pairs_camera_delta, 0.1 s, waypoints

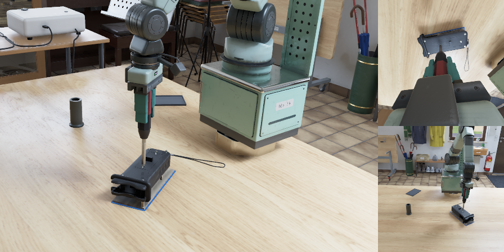R -106 -27 1133, -6 91 41, 33 -37 87, 30. Camera 1405, 6 -91 -40

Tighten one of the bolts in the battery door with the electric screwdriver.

position x=+0 y=+0 z=+0 rotation rx=-0.1 ry=-0.8 rz=+0.0 grip=-30
